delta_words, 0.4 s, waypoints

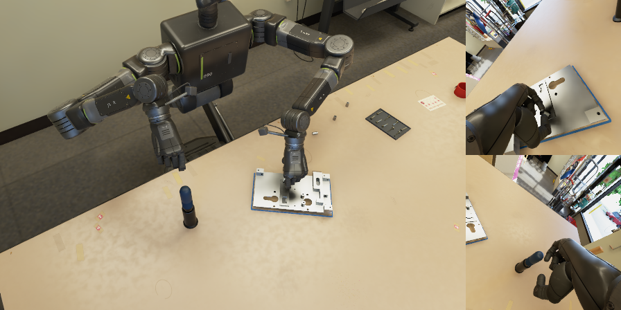R -158 821 657, 0 100 0, 39 -1 -92, 16, tips 17 25 106, 17 69 108, 6 43 74, -10 40 66, -21 39 60. L 181 1024 741, -2 100 10, -5 -10 99, 1, tips 18 -34 106, 19 -57 108, 6 -44 65, -10 -42 57, -22 -41 52. Base. Camera 1057, 0 77 64, 100 0 0

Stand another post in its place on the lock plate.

R right 0 close 1t500500500i500501500m500500500r500500499l500500500 L left 2 down 6 near 1 tipnear 2 tipright 1 close 1t501498499i501504498m500500500r500501500l501501501 B500500500
